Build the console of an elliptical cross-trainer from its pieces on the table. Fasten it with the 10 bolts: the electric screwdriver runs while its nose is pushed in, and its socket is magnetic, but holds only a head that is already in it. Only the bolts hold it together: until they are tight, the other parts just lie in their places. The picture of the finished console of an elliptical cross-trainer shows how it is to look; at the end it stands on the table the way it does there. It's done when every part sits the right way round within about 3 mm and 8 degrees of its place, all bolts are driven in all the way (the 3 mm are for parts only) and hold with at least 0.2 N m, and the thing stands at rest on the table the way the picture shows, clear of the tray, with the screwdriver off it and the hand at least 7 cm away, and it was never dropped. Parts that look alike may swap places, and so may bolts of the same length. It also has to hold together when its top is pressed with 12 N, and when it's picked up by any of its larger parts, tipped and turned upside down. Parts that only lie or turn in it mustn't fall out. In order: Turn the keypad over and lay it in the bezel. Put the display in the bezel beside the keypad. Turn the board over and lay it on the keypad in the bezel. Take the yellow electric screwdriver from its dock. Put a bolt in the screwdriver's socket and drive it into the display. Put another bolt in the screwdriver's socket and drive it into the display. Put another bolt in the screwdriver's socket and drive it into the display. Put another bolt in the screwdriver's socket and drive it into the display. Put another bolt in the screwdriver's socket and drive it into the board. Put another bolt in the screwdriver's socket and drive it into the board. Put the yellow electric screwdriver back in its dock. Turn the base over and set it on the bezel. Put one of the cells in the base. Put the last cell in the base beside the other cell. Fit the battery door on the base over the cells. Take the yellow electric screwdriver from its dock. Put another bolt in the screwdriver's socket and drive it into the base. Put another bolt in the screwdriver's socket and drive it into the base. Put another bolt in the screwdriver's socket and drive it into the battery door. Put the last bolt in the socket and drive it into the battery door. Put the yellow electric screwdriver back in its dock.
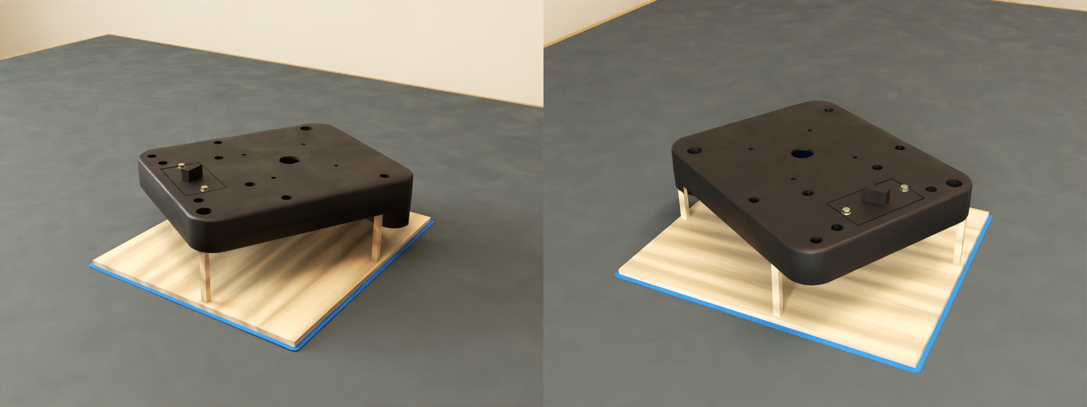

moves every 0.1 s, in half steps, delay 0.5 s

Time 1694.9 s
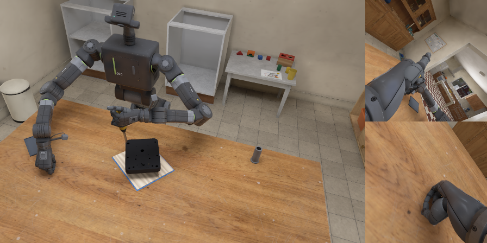C540 R354780482501596527514526405000t518540607i519552608m507545563r490543556l478542551e331723568 L426682488410489543543500590000t566405579i521466565m506470559r489473554l471457571e535721533

R525504549489442484500 L437490527
R524500545485442484500 L436490523503494497500
R520492540479446483500 L438490522
R518486534474448483500 L436488523499496498500
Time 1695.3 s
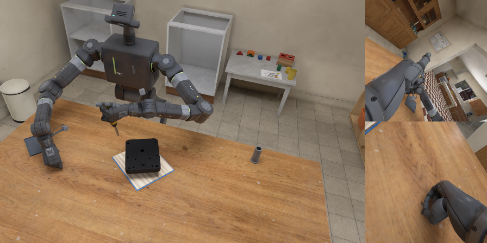C540 R359781490500597525552521417000t518540607i519552608m507545563r490543556l478542551e328725573 L414682493408489539539493592000t566405579i521466565m506470559r489473554l471457571e534711526

R518482532472450483500 L436488525498496499500
R515480529470450482500 L436490525
R513478530466452483500 L438492524496498501500
R511476530464454483500 L438494524494500502500
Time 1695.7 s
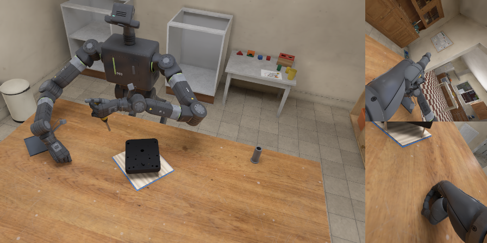C540 R364781498502599515581507441000t518540607i519552608m507545563r490543556l478542551e326728578 L401681497407490536537491593000t566405579i521466565m506470559r489473554l471457571e521718522

R508474529461458482500 L438494524495500504500e430518497
R509472524461458482500 L436492525493502504500
R507472525460462483500 L438490522493502504500
R509468524456462484500e491508528 L438490522490504503500
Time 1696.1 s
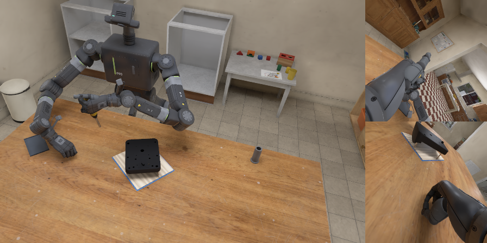C540 R367778503512599498595488472000t518540607i519552608m507545563r490543556l478542551e325731584 L389679501407490534535491593000t566405579i521466565m506470559r489473554l471457571e506724520

R508468527453464482500 L438490522490504503500
R508466527453466482500 L440490522489506505500
R506464527451468483500 L440490522489508505500
R505460526449470483500 L440490522489508505500e451482496
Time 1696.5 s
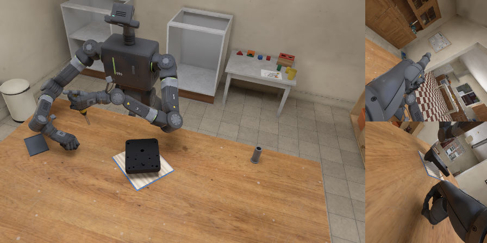C540 R369773507526594478596474504000t518540607i519552608m507545563r490543556l478542551e323733589 L376678506407489536536497593000t566405579i521466565m506470559r489473554l471457571e492728520

R503460526449472483500 L440488522489510505500
R503462526449474483500 L442490521488510503500
R502462529447476484500 L447492518488510503500
R502458529445478483500 L451494516488510503500
